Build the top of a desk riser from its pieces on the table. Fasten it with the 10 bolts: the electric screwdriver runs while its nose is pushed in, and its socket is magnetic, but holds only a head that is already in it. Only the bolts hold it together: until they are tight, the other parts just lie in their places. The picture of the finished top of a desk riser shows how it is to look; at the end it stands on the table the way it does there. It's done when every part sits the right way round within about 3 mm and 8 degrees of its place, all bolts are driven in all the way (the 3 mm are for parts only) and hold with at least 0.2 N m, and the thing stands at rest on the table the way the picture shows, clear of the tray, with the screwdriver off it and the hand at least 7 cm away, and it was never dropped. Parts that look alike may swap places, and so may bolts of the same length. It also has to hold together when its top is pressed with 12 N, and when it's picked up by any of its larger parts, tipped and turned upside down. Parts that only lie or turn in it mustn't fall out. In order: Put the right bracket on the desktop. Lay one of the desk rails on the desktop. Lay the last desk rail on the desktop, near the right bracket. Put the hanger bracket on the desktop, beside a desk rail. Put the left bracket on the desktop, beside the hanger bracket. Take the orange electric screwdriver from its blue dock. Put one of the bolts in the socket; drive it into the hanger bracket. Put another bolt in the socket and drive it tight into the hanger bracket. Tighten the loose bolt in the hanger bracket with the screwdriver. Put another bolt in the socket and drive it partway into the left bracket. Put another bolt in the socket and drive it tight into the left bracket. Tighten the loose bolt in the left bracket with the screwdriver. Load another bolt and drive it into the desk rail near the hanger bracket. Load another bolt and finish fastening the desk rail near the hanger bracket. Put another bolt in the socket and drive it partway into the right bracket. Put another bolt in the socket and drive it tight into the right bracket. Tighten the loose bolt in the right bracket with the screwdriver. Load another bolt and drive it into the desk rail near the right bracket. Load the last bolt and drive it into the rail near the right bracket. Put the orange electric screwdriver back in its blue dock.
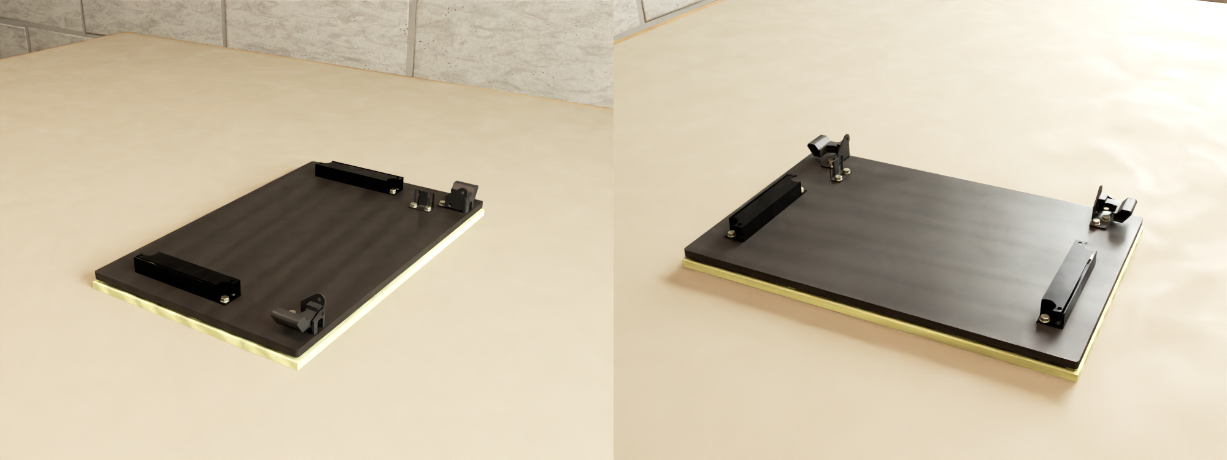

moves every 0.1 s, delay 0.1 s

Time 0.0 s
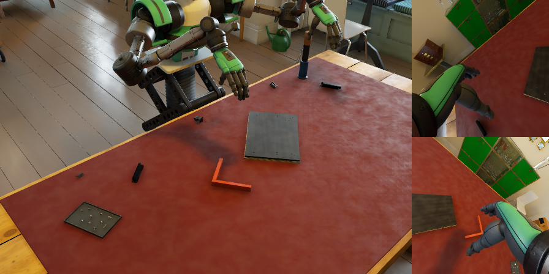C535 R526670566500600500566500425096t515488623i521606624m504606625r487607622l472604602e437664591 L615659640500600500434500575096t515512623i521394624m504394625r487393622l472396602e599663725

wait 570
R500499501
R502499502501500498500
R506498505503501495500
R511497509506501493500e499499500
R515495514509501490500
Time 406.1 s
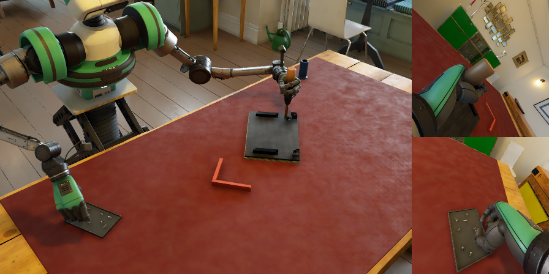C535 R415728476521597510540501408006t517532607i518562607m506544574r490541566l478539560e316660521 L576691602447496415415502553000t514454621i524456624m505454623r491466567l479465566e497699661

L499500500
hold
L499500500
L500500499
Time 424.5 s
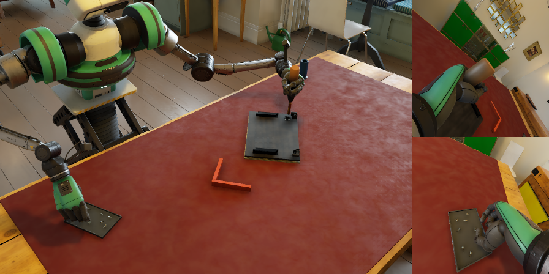C535 R415728476521597510540501408006t517532607i518562607m506544574r490541566l478539560e316660521 L578687598447505415415498553000t514454621i523456624m505454623r491466567l479465566e501696660

L503504509493500501500
L501508504
L500506501
hold
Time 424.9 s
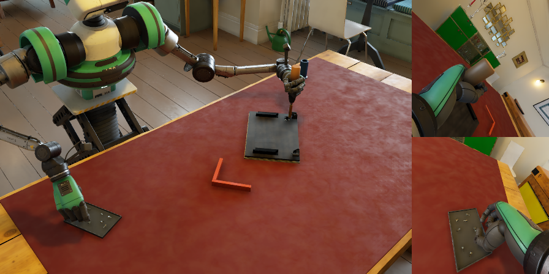C535 R415728476521597510540501408006t517532607i518562607m506544574r490541566l478539560e316660521 L579689601447496415415502553000t514454621i523456624m505454623r491466567l479465566e501696659

hold
hold
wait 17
L500501501
L500504501
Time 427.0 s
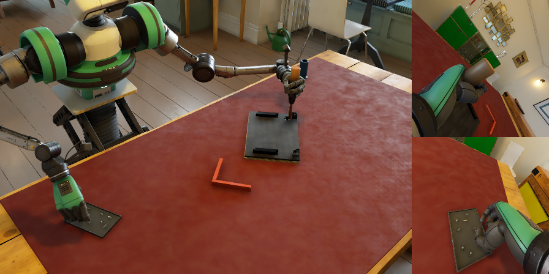C535 R415728476521597510540501408006t517532607i518562607m506544574r490541566l478539560e316660521 L579689601447496415415502553000t514454621i523456624m505454623r491466567l479465566e501696659

L500505502
L500502503
L500500503
L499500502
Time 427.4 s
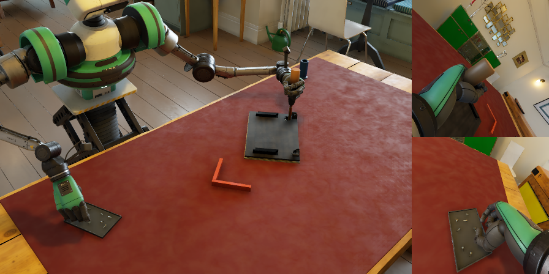C535 R415728476521597510540501408006t517532607i518562607m506544574r490541566l478539560e316660521 L580691602447496415415501553000t514454621i523456624m505454623r491466567l479465566e501696659

hold
hold
L499499499
hold
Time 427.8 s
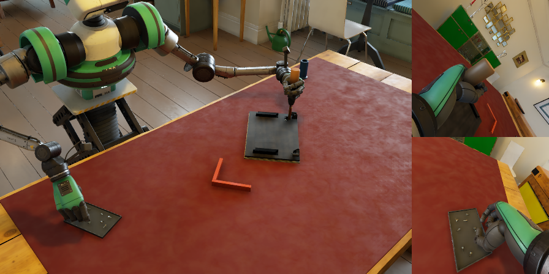C535 R415728476521597510540501408006t517532607i518562607m506544574r490541566l478539560e316660521 L579692602447496415415502553000t514454621i523456624m505454623r491466567l479465566e501696659

L499499499
hold
L500499500500500500500
hold
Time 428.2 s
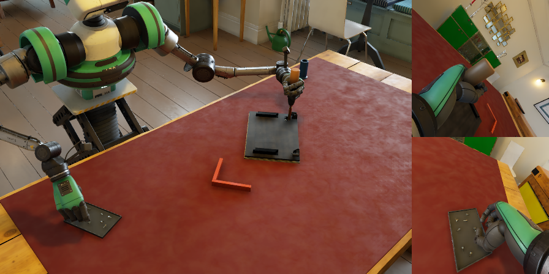C535 R415728476521597510540501408006t517532607i518562607m506544574r490541566l478539560e316660521 L579692602447497415415502553000t514454621i523456624m505454623r491466567l479465566e501696659

hold
L500500501
hold
hold
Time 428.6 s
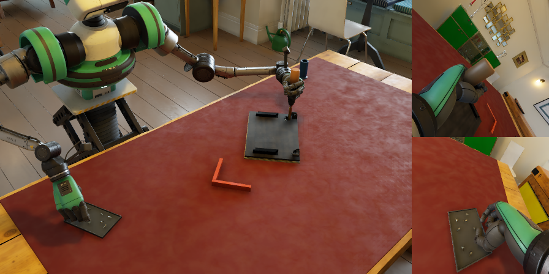C535 R415728476521597510540501408006t517532607i518562607m506544574r490541566l478539560e316660521 L579692602447496415415502553000t514454621i523456624m505454623r491466567l479465566e501696659

hold
L500500500
hold
hold
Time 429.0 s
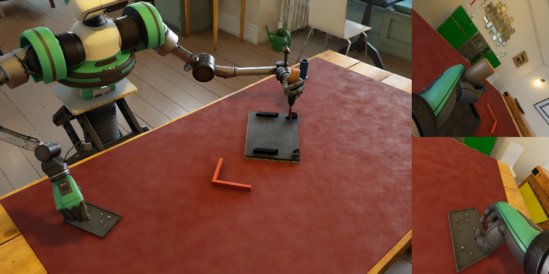C535 R415728476521597510540501408006t517532607i518562607m506544574r490541566l478539560e316660521 L579692602447496415415502553000t514454621i523456624m505454623r491466567l479465566e501696659

hold
hold
hold
hold
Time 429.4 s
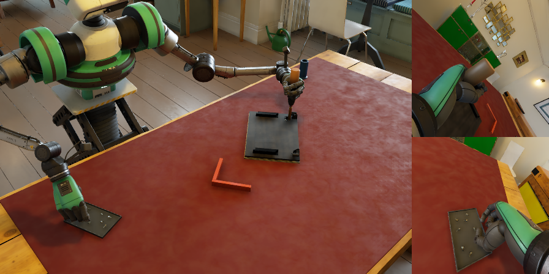C535 R415728476521597510540501408006t517532607i518562607m506544574r490541566l478539560e316660521 L579692602447496415415502553000t514454621i523456624m505454623r491466567l479465566e501696659

hold
hold
hold
L500501500
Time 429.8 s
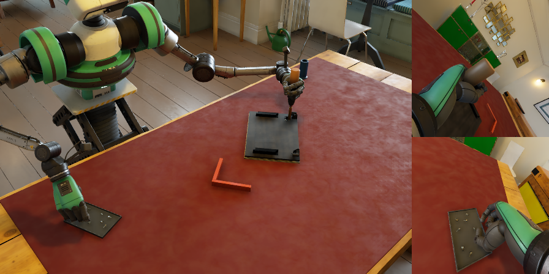C535 R415728476521597510540501408006t517532607i518562607m506544574r490541566l478539560e316660521 L579692602447497415415502553000t514454621i523456624m505454623r491466567l479465566e501696659

L500502500
L500503500
L500504499
L500505499
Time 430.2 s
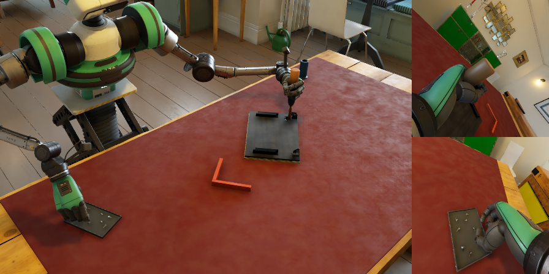C535 R415728476521597510540501408006t517532607i518562607m506544574r490541566l478539560e316660521 L579692602447497415415502553000t514454621i523456624m505454623r491466567l479465566e501696659

L500505500
L500505500
L500504499
Lr499497494
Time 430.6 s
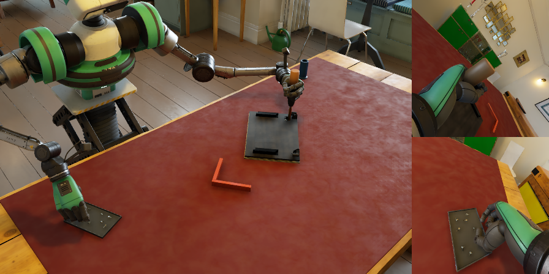C535 R415728476521597510540501408006t517532607i518562607m506544574r490541566l478539560e316660521 L579693602447497415415502553000t514454621i523456624m505454623r491466567l479465566e501696659

hold
L500503500
hold
hold
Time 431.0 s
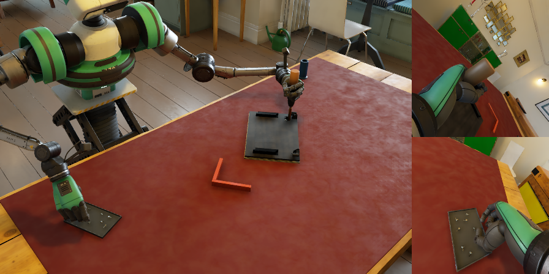C535 R415728476521597510540501408006t517532607i518562607m506544574r490541566l478539560e316660521 L579693602447498415415502553000t514454621i523456624m505454623r491466567l479465566e501696659

hold
L500503500
hold
hold
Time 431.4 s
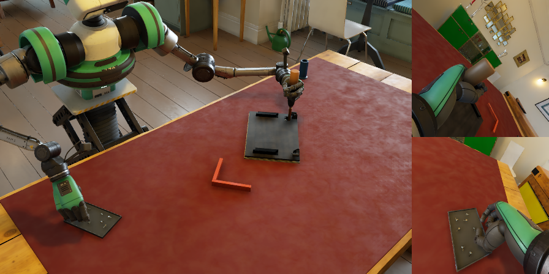C535 R415728476521597510540501408006t517532607i518562607m506544574r490541566l478539560e316660521 L579694602447498415415502553000t514454621i523456624m505454623r491466567l479465566e501696659

L500503499
hold
hold
hold
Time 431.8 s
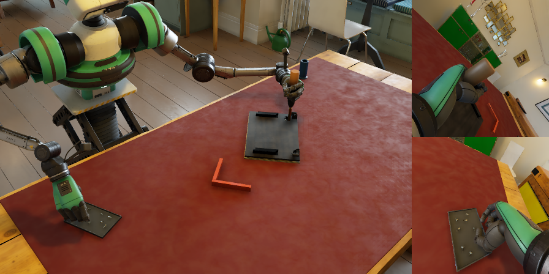C535 R415728476521597510540501409006t517532607i518562607m506544574r490541566l478539560e316660521 L579694602447498415415502553000t514454621i523456624m505454623r491466567l479465566e501696658

L499503500
hold
hold
hold
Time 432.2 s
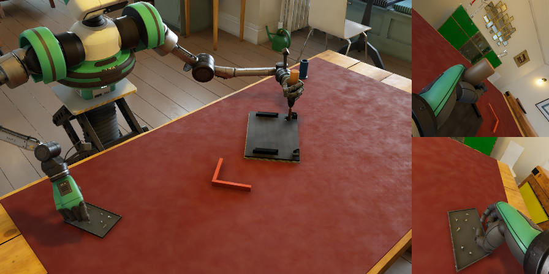C535 R415728476521597510540501408006t517532607i518562607m506544574r490541566l478539560e316660521 L579694602447498415415502553000t514454621i523456624m505454623r491466567l479465566e501696659

L500503499
hold
hold
hold
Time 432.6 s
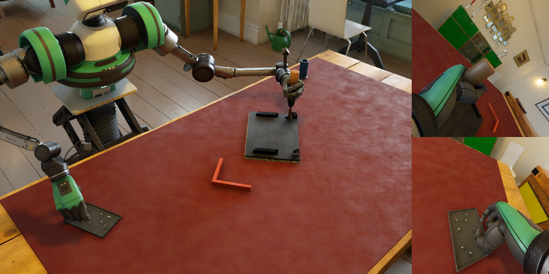C535 R415728476521597510540501408006t517532607i518562607m506544574r490541566l478539560e316660521 L579694602447498415415502553000t514454621i523456624m505454623r491466567l479465566e501696659

hold
hold
hold
hold
